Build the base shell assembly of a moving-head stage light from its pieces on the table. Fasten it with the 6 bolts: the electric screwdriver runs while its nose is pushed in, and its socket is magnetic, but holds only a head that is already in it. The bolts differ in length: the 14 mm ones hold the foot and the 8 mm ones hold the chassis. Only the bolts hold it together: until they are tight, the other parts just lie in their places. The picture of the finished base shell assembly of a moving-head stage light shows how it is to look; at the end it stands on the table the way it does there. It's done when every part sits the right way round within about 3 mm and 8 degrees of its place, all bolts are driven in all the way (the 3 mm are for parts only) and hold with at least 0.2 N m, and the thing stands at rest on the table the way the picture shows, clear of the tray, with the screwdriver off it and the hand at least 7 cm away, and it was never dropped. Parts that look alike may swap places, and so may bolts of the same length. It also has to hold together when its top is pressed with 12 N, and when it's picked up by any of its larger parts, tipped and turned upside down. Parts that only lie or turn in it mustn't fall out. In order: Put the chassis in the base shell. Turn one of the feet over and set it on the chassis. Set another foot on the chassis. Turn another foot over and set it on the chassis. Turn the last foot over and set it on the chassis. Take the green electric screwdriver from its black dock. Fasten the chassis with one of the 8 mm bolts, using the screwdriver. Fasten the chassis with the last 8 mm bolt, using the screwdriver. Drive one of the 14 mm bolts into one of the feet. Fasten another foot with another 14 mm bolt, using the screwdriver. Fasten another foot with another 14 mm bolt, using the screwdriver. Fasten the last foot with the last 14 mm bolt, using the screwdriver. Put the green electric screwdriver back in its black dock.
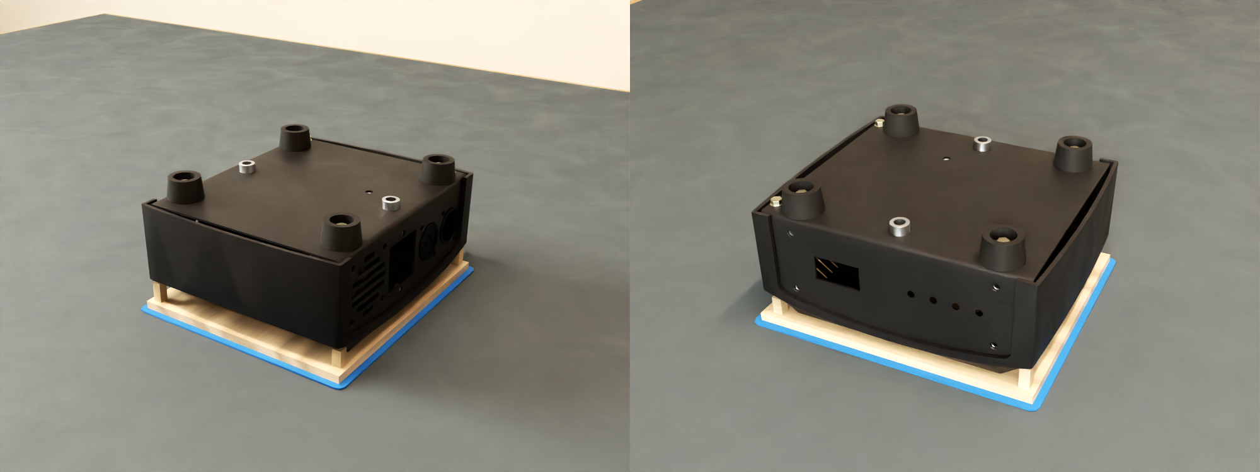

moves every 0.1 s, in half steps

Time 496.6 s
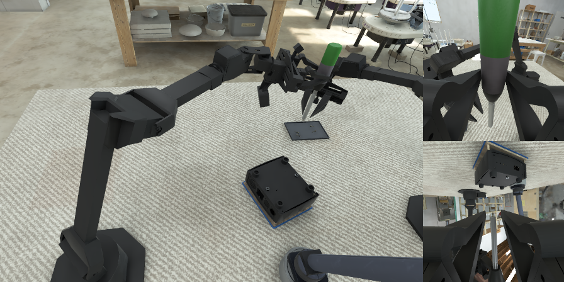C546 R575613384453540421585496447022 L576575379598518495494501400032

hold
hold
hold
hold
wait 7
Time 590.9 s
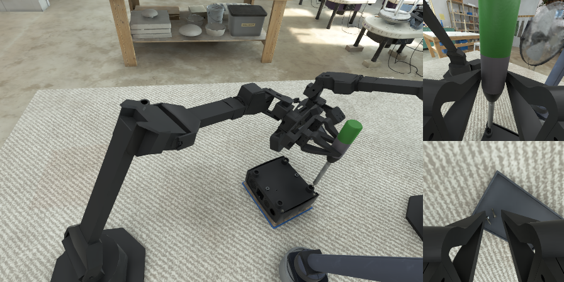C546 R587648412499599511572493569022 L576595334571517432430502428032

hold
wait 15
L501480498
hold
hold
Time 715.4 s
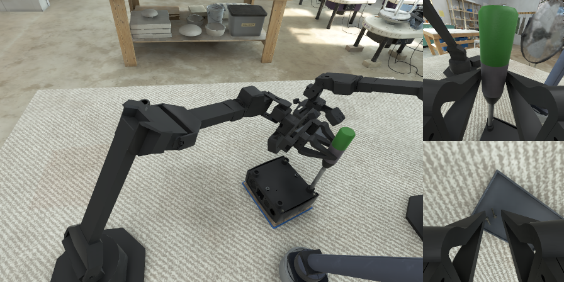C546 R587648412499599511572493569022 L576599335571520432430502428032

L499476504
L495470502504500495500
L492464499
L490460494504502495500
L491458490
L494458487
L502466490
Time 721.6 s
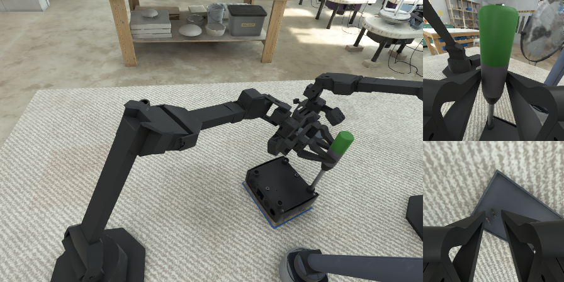C546 R587648412499599511572493569022 L576601334570521432430503429032

L497532501
L497534501
hold
hold
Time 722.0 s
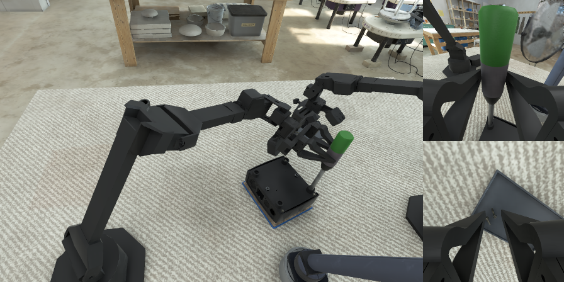C546 R587648412499599511572493569022 L576602334570520432430502428032

hold
L497534497
hold
hold
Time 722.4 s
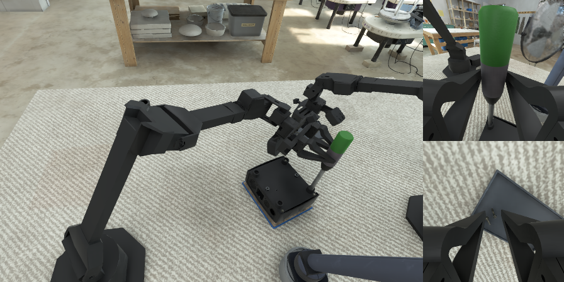C546 R587648412499599511572493569022 L576602334570520432430502428032

hold
hold
hold
hold
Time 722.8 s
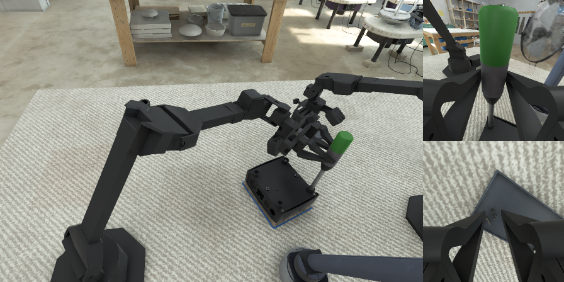C546 R587648412499599511572493569022 L576602334570520432430502428032

L499534497
hold
hold
hold
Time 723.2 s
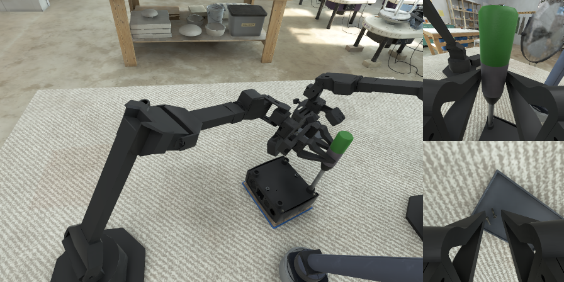C546 R587648412499599511572493569022 L576602334571520432430502428032

hold
hold
hold
hold
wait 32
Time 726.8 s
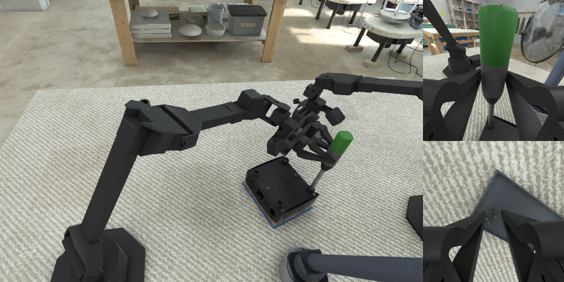C546 R587648412499599511572493569022 L576602335571520432430502428032

hold
hold
hold
hold
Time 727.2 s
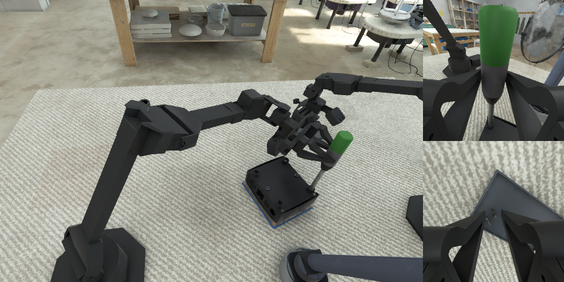C546 R587648412499599511572493569022 L576602335571520432430502428032

hold
hold
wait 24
R493478506505498504497 L499532497
R492474505510498508507 L499524497502502507500
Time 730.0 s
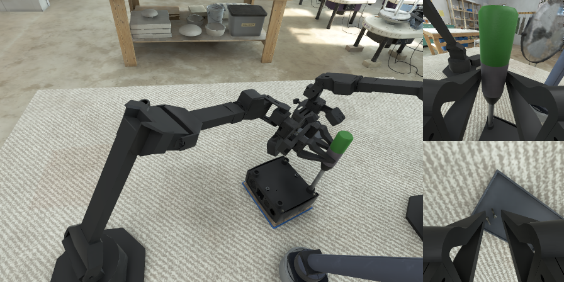C546 R587648412499599511572493569022 L576602335571520432430502428032

R491472507512498513490 L499510497503502503500
R490476505517498517494 L497488497504502500500
R487474506518498520496 L497468497508502497500
R487476506517498517500 L497458497507500494500
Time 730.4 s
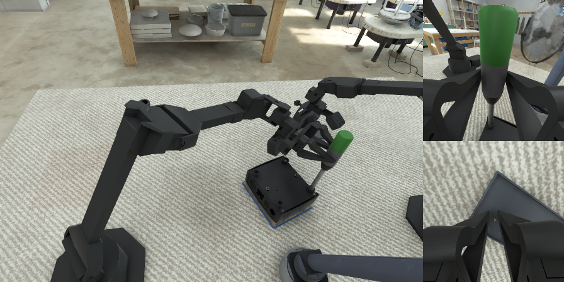C546 R587650412493598516572494569011 L576601334570520432430502428032

R490482505 L498450495507500492500
R493494502506500507500 L498444495
R494502498503500503500 L497432497506500490500
R496502499 L496414500506498490500
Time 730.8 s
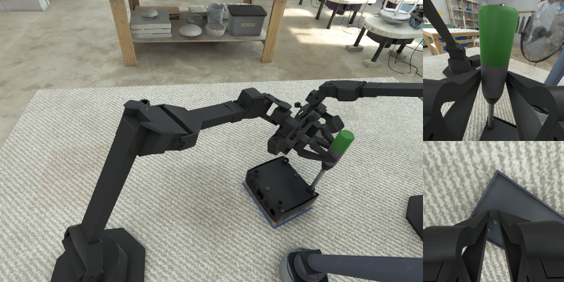C546 R587652412491598518572494569011 L576601334570521432430503429032

R496502499502498501503 L496398509504494489500
L494380526504486489500
R494498500502498501487 L493372545506478485500
L492380565508468484500
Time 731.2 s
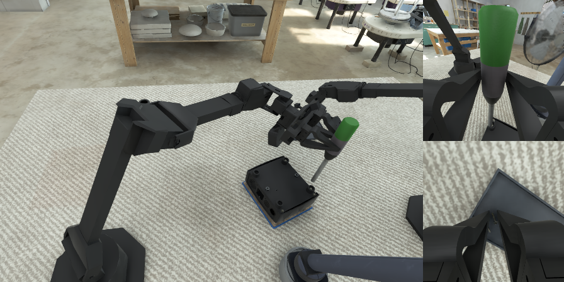C546 R586653412491598518571494570006 L576593338574521436435502424032

L491384583508462486500
L490386593508456486500
L489386594508456486500
L489384594510454487500
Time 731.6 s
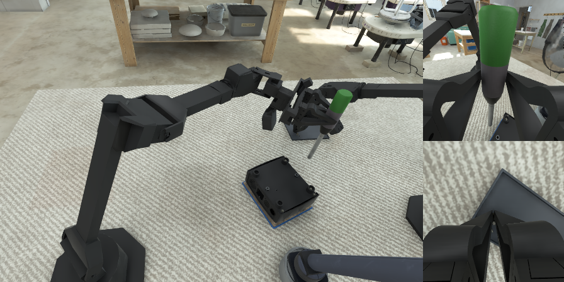C546 R586653411491598518571494570002 L576586353587521455454502411032

L488382592510454487500
L488380592510454487500
L489386590510456487500
L493406590508458490500
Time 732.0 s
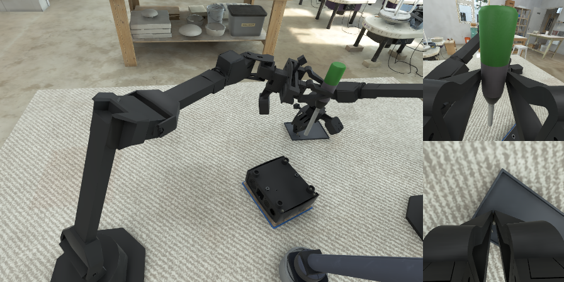C546 R586653411491598518571494570002 L576579369595521478477502403032

L496426582507464492500
L497436563507472492500
L499446542507480492500
L499458523
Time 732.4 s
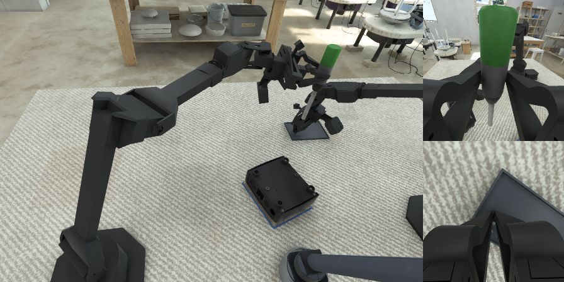C546 R586653411491598518571494570002 L575574379598520493492504400032

hold
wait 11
R502490507501502503500 L498466499
R496470509505502504500 L497468501502498494500
R493448512506502507500 L497472501
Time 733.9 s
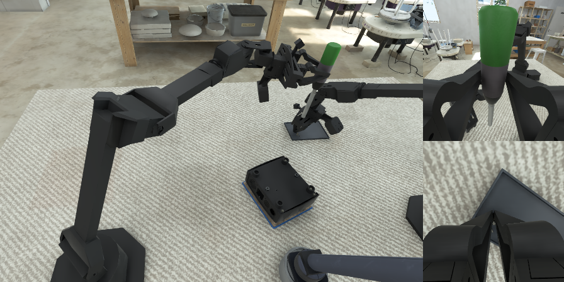C546 R586653411491598518571494570002 L575574380598520494493504400032

R493434512502504507500 L496476499
R494424510495510507500 L496480499501500496500
R492426505481518504500
R493436497468526500500
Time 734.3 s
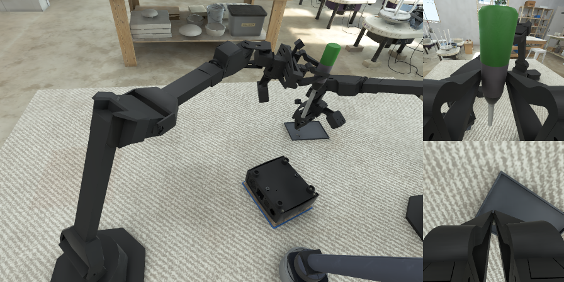C546 R586647411492599511575498566002 L575574380598520494494504400032

R489444485451534498500
R488454476439540496500 L496478499
R484450470433544495500
R481444465431544497500
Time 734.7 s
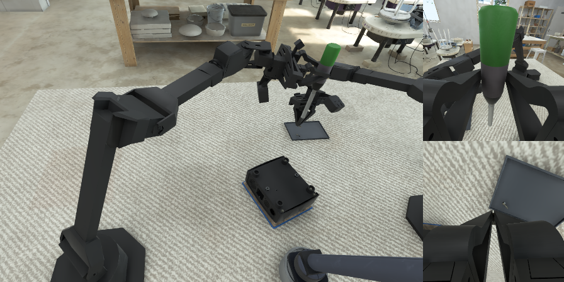C546 R584641406495598479589514544002 L575574380598520494493504400032

R480444462428544498500
R477442461428542498500
R477442461428542498500
R475444458428542498500
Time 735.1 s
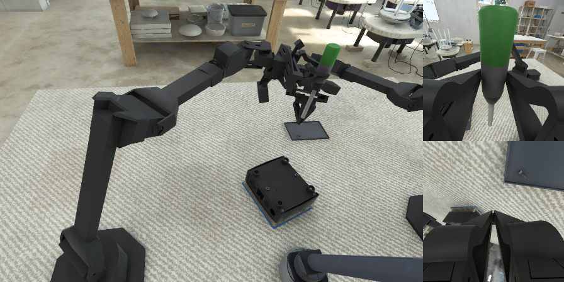C546 R581634399488581443597522512002 L575574380598520494493504400032

R477446455425540499500
R477442455427540500500
R476428456430540503500
R476416456434542504500
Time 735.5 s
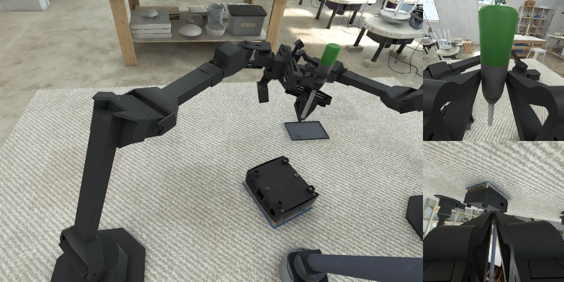C546 R577628392473553419596517479002 L575574380598520494493504400032

R479418455432542504500
R477414455437540503500
R475418454445536504500
R475428454458528503500
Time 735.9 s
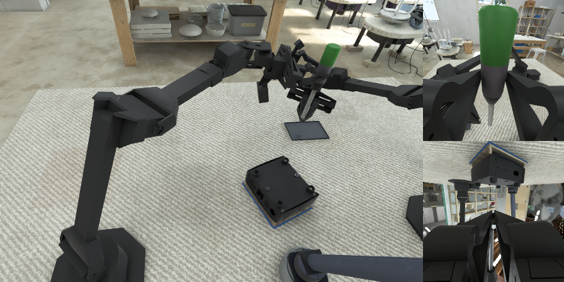C546 R574621384456522413589501455002 L575574380598521494493504400032

R477438459473520504500
R480444464485512505500
R483452472
hold
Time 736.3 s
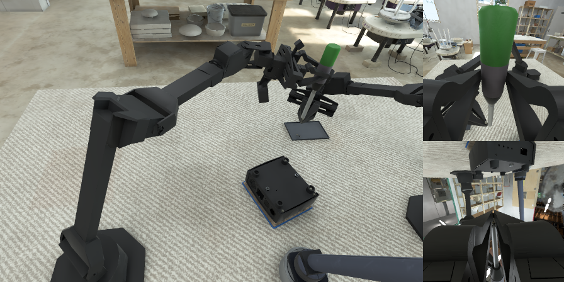C546 R571617379450512414586495450002 L575574380598521494493504400032

R493462491
hold
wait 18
R498464495
R496462494
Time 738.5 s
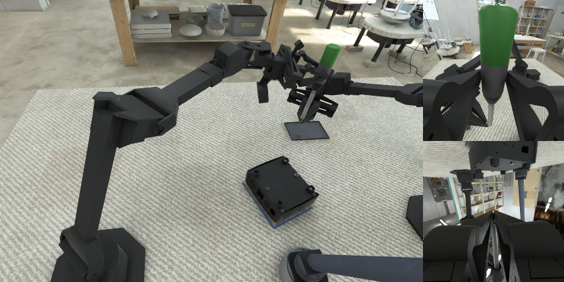C546 R571617379450512414586495449002 L575574380598521494493504400032

R495460492
R494458489
R494456489503500508500
R494452489
